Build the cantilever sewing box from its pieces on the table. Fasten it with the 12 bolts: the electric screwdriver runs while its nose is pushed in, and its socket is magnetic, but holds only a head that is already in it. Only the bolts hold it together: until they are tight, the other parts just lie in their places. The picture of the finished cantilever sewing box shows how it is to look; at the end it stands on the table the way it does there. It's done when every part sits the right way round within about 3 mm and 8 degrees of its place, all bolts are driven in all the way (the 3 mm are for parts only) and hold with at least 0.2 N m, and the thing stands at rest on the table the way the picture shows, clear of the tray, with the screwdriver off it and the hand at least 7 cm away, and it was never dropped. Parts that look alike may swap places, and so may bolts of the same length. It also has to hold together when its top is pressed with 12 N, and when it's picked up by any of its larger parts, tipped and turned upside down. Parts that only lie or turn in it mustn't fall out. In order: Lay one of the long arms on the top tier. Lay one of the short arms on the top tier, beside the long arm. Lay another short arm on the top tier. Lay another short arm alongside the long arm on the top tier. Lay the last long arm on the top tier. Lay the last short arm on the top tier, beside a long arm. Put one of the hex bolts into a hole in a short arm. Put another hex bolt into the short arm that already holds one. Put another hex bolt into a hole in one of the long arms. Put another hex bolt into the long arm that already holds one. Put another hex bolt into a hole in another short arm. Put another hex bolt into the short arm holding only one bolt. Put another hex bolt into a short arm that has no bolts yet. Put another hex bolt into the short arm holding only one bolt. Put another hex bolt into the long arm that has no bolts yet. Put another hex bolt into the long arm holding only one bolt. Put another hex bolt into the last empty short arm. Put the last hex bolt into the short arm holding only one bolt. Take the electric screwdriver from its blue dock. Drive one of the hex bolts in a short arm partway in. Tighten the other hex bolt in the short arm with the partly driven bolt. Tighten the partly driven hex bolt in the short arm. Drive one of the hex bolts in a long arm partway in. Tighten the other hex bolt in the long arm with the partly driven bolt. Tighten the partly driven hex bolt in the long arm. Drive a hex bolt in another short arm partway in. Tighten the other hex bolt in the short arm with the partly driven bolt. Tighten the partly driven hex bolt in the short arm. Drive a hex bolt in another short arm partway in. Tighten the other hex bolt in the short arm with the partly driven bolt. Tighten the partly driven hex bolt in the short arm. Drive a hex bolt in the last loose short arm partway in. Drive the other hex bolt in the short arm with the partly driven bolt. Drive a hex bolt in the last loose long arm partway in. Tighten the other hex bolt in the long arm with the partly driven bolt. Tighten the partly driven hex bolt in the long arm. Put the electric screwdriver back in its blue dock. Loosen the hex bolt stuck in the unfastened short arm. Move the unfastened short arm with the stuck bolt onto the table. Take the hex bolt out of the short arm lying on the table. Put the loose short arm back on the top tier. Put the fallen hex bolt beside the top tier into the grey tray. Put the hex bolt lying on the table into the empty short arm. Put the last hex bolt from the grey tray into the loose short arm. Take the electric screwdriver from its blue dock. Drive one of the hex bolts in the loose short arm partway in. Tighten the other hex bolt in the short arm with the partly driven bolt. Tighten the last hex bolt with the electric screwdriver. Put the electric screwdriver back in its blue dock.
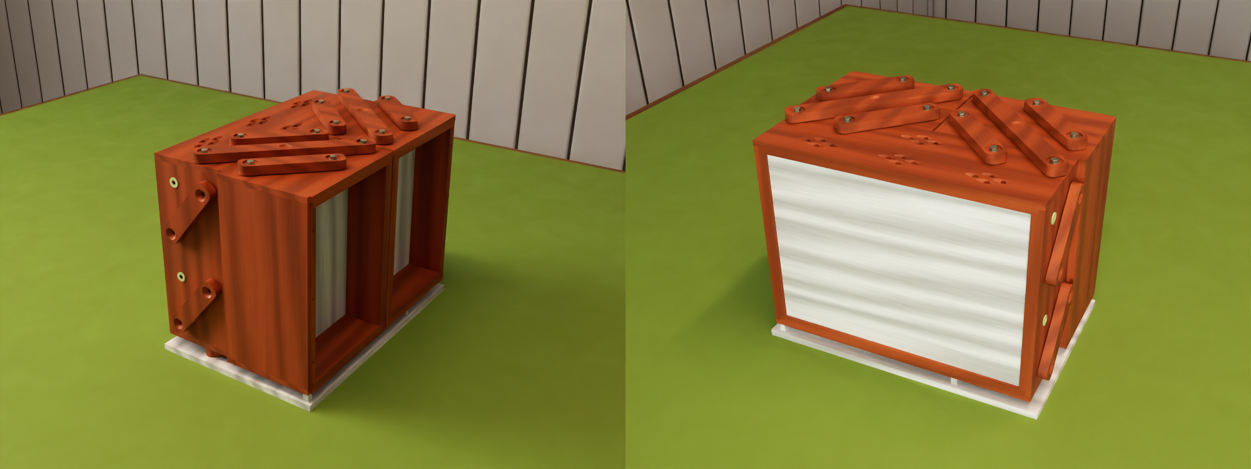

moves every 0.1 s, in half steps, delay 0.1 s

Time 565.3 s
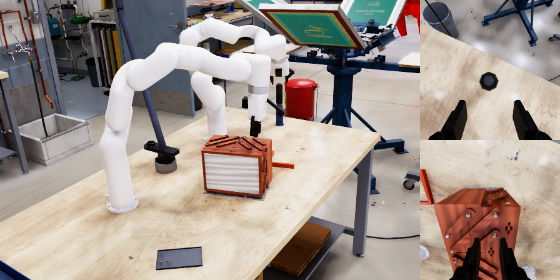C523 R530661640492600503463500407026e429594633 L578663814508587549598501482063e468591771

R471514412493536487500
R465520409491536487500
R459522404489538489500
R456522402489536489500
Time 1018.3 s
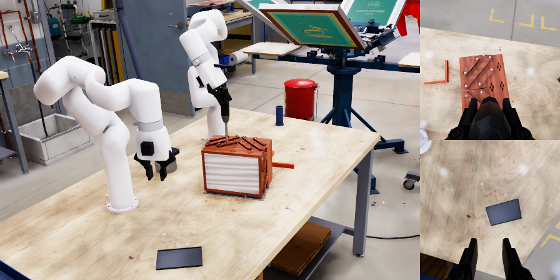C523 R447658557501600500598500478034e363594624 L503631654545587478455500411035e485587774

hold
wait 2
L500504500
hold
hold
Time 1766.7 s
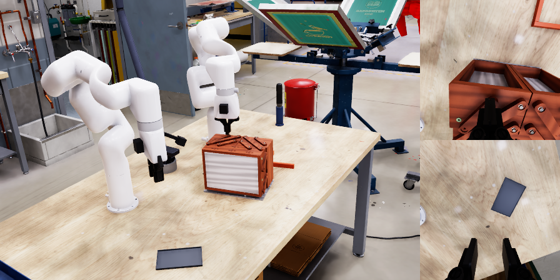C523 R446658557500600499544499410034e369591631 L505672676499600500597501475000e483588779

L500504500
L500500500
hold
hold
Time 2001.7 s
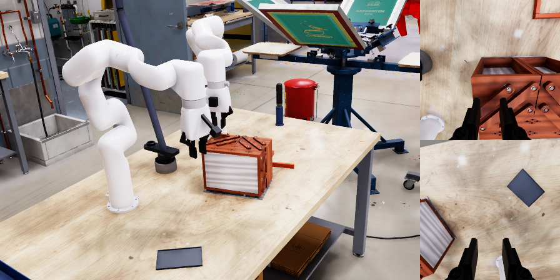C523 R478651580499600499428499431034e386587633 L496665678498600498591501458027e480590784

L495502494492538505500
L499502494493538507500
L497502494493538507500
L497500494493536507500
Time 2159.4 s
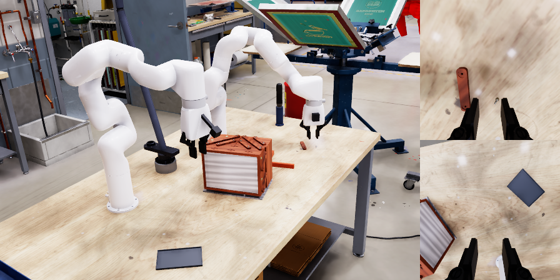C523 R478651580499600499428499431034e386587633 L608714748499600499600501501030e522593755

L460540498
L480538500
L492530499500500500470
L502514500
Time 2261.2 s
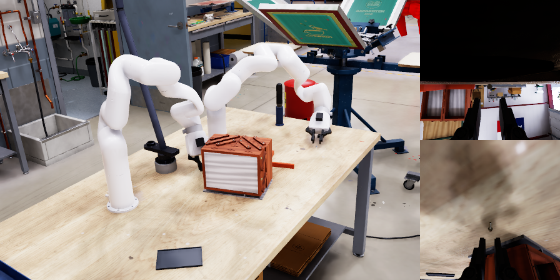C523 R476719687519588457592499539012e422593648 L614718744469547417594500465026e556622764

R500512500
R500512500
R500510500
R500510500
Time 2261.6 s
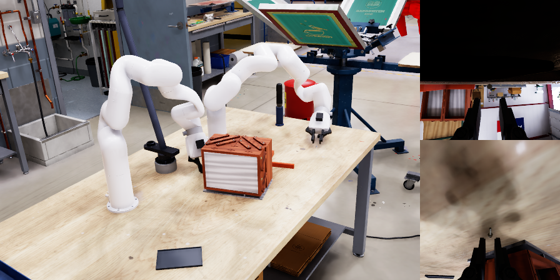C523 R477722687519588457592499539012e424594648 L614718744469547417594500465026e556622764

R500508500
R500508500
hold
R500500500
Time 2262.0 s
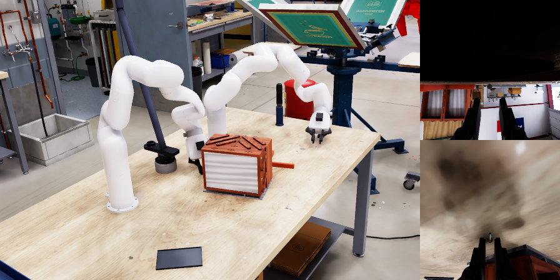C523 R477723687519588457592499539012e425595649 L614718744469547417594500465026e556622764

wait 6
R500500500500500500488
hold
hold
hold
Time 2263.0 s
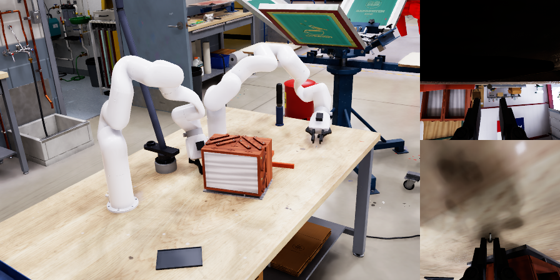C523 R477723687519588457592499539007e425595649 L614718744469547417594500465026e556622764

hold
hold
R500498500
R500492500
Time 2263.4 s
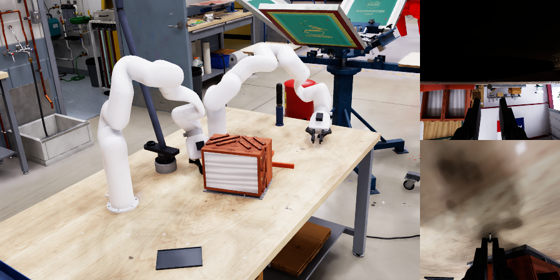C523 R477723687519588457592499539006e425595649 L614718744469547417594500465026e556622764

R500488500
R500488500
R500492498
hold
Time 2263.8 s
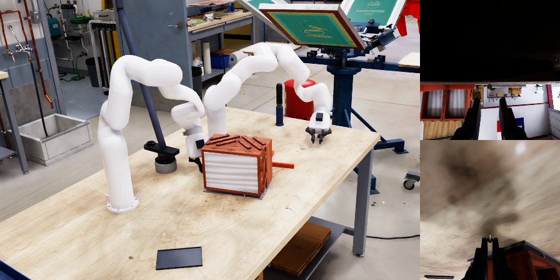C523 R476721687519588457592499539006e424594648 L614718744469547417594500465026e556622764

R500498500
hold
hold
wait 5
R500486500
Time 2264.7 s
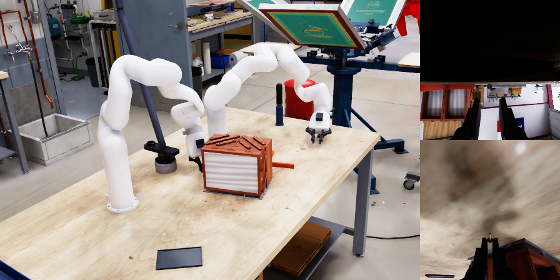C523 R477721687519588457592499539006e423594648 L614718744469547417594500465026e556622764

R500462502
R502440504
R500430504
R500424504
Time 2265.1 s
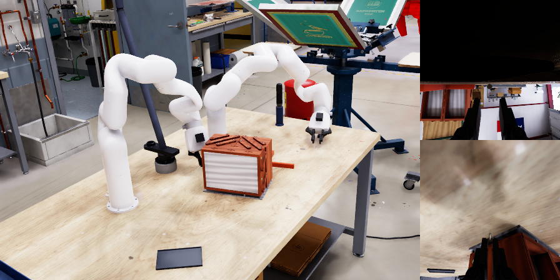C523 R477712687519588458592499539006e418591646 L614718744469547417594500465026e556622764

R501420506
R500420504
R500424504
R502424502
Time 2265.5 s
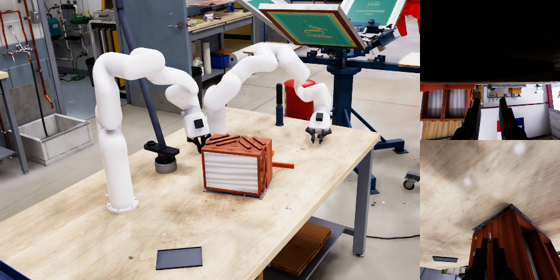C523 R477696688519589458592499539006e408588643 L614718744469547417594500465026e556622764

R504424500
R508420497
R507424493
R511422489
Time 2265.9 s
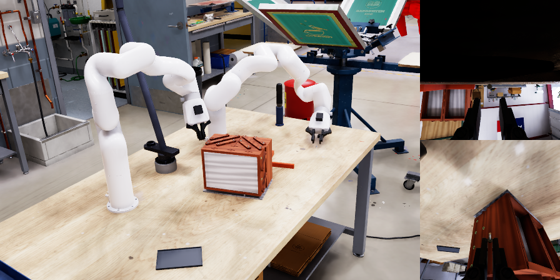C523 R477680688519589458592499539006e400587640 L614718744469547417594500465026e556622764

R511424487
R513426485
R513426487
R513432487
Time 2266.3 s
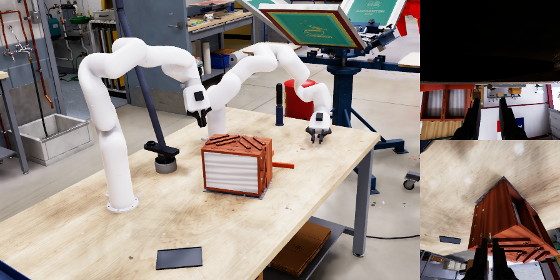C523 R480665685519589458592499539006e394587638 L614718744469547417594500465026e556622764

R511444489
R507462491
hold
R500498500
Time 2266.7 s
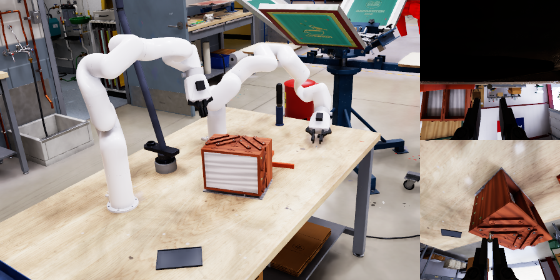C523 R481654684519589458592499539006e393587637 L614718744469547417594500465026e556622764

hold
hold
hold
hold
hold
R500500500
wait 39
R500494500
R500488498
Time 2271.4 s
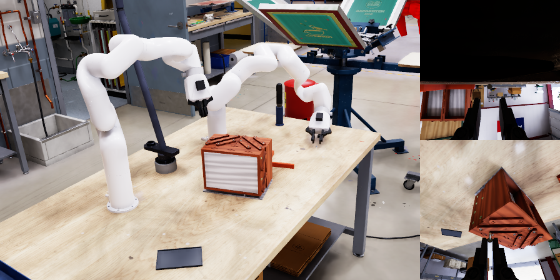C523 R481654684519588457592499539006e393587637 L614718744469547417594500465026e556622764

R499480492500502500500
R500482478500506500500
R501494448500512500500
R500514418500518500500
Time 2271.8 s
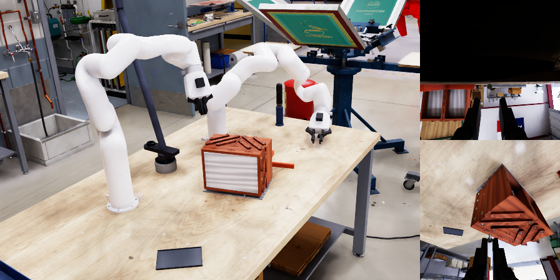C523 R481651681518588457593499537006e392587637 L614718744469547417594500465026e556622764

R498526400500522500500
R498532394500522500500
R498534394500522500500
R497536388500524500500
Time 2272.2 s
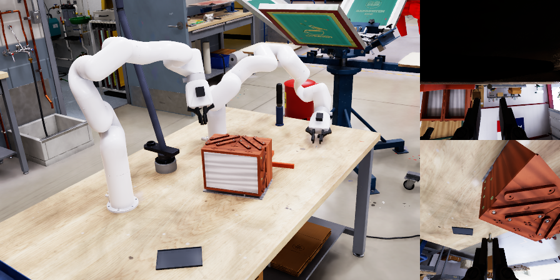C523 R481656660511588455598499522006e385587634 L614718744469547417594500465026e556622764

R496534394500524500500
R495536390500524500500
R496540392500522500500
R497540390500522498500
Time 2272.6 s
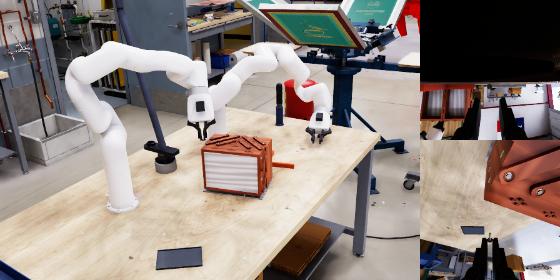C523 R481664638503589454600500505006e380588633 L614718744469547417594500465026e556622764

R498540392500522498500
R498540394500522500500
R498542394498524500500
R494542394498524500500
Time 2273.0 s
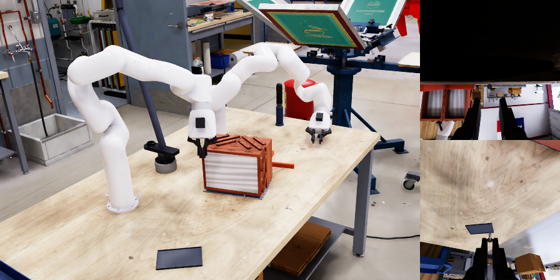C523 R480672616495589454599500489006e380588633 L614718744469547417594500465026e556622764

R494540394500524498500
R494538396500522498500
R492540394500522500500
R490540392498524500500
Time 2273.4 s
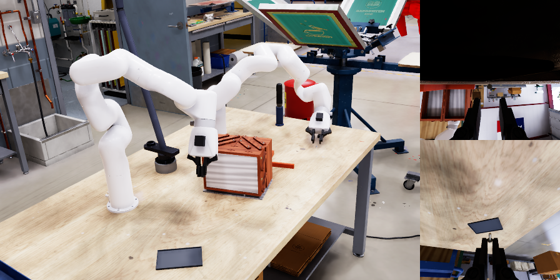C523 R479680594487589455596500472006e387587633 L614718744469547417594500465026e556622764

R488540395498524498500
R486542397498524498500
R482544397500524498500
R480542401500524500500
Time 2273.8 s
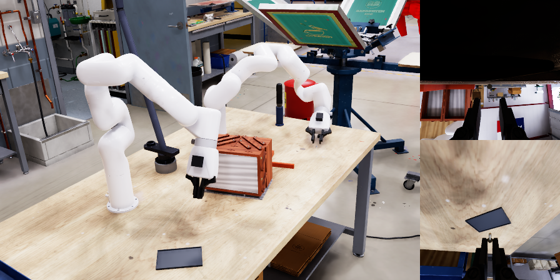C523 R476689572480589458590500456006e397586630 L614718744469547417594500465026e556622764

R471542402498526500500
R459546407498526498500
R446550417500526498500
R441554427500526498500
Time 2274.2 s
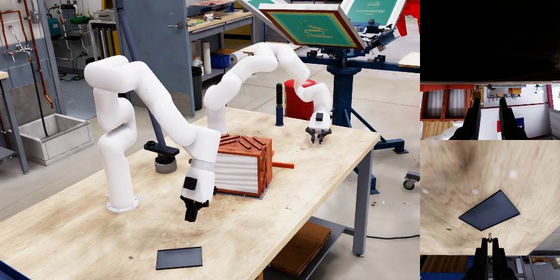C523 R468699553472588463580500440006e408588624 L614718744469547417594500465026e556622764

R446564439498522500500
R455574450498518500500
R473566470500510500500
R489544487
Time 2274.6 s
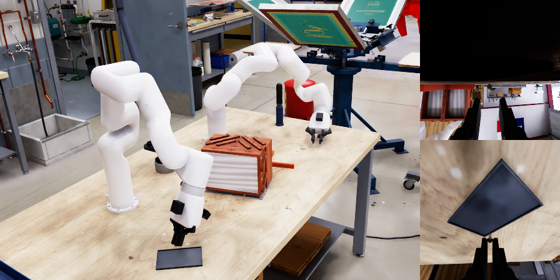C523 R458712541466588467570500428006e417591616 L614718744469547417594500465026e556622764

R500522498
hold
R502500500
R502500502
hold
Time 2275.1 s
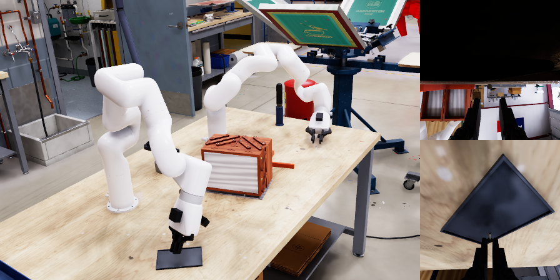C523 R457716540467588467569499428006e420593614 L614718744469547417594500465026e556622764

hold
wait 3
R500502500
R502508502
R500512502
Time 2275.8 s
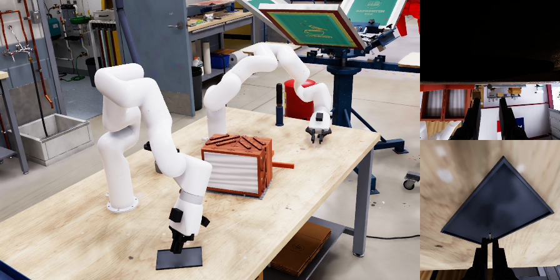C523 R458716540467589467570499428006e420593614 L614718744469547417594500465026e556622764

R500512502
R500512500
R500512500
R500512500
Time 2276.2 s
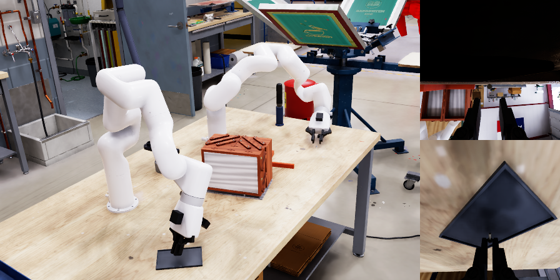C523 R458719540467588467570500428006e422594613 L614718744469547417594500465026e556622764

R500510500
R498512500
R500510500
R500510500
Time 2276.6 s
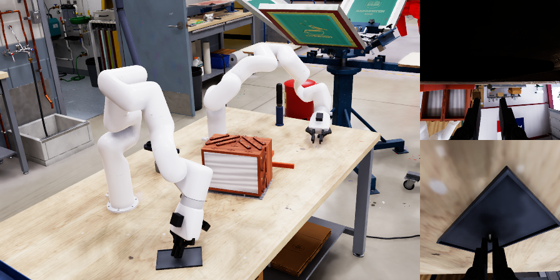C523 R458721540467588467570500428006e423595612 L614718744469547417594500465026e556622764

hold
R500506500
R500500500
hold
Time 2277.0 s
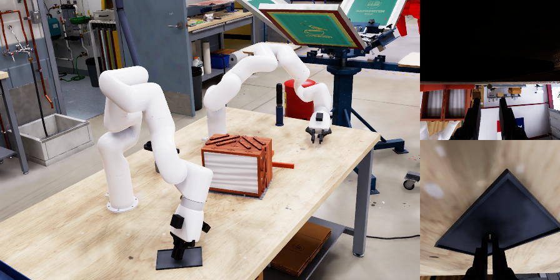C523 R458722540467588467570500428006e424595612 L614718744469547417594500465026e556622764

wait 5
R500500500500500500514
R500500500500500500506
hold
hold
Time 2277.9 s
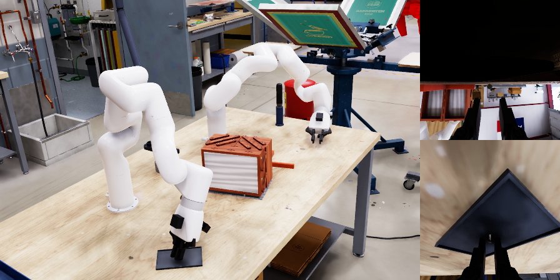C523 R458722540467588467570500428016e424595612 L614718744469547417594500465026e556622764

R500496500
R500490500
R500480500
R500472500
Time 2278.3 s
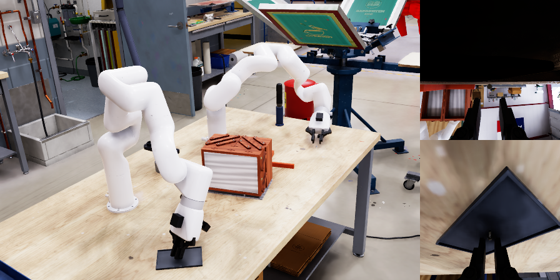C523 R458721540467588467570499428012e423595612 L614718744469547417594500465026e556622764

R500464500
R500458500
R500466500
R500482500
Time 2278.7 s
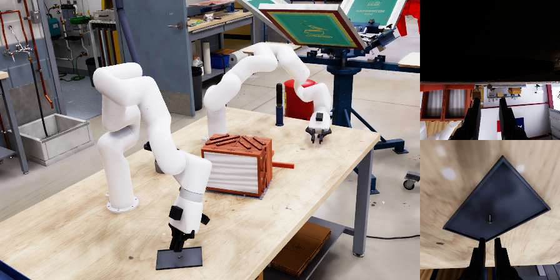C523 R458714540467589467570499428012e419592614 L614718744469547417594500465026e556622764

hold
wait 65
L500500500500500500485
L500504500500502500500
L500508500500504500500
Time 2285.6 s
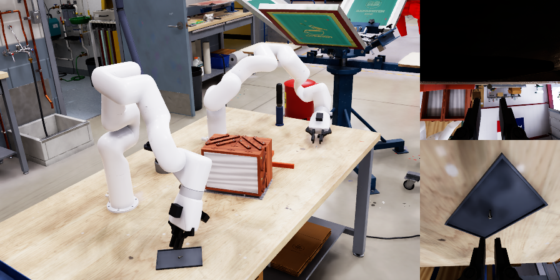C523 R458712540467588467570500428012e418592615 L614718744469547417594500465026e556622764

L500510500500506500500
L500510500
L500510500500504500500
L500512500
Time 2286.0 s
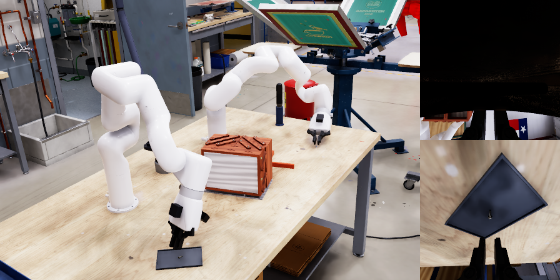C523 R458712540467588467570500428012e418592615 L614720744467547418592500462011e558624764

L500510498500502500500
L500510500
L500506500
L500506500
